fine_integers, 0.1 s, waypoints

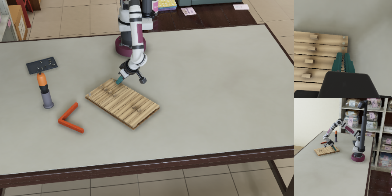R 328 -83 37, -42 -37 -83, -67 74 0, 6. Camera 1654 -99 1130, -73 8 -67, 12 99 -1
32798,-8259,3679,9204,-24058,2790,605

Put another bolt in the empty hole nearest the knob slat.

32783,-8290,3685,9169,-24099,2683,0
